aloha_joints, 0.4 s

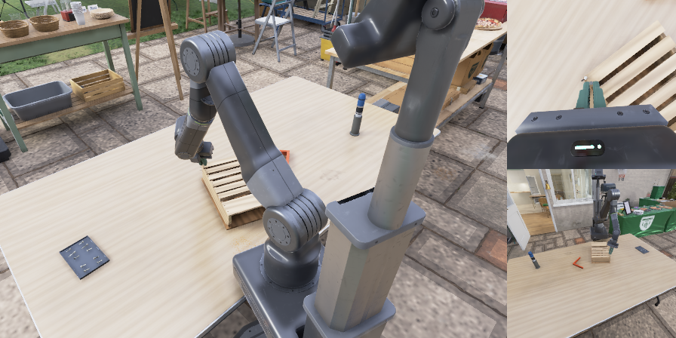R joints -17 49 97 -52 28 98, 620 47 871, 34 -28 -90, -59 -81 3, 6. Torso joints 473. Base. Camera -409 348 1645, 71 -36 -61, -45 -89 0
[-0.305, 0.859, 1.696, -0.899, 0.494, 1.710, 0.05, 0.473, 0.000, 0.000, 0.000]

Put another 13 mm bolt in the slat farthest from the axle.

[-0.306, 0.876, 1.700, -0.930, 0.482, 1.745, 0.00, 0.473, 0.000, 0.000, 0.000]
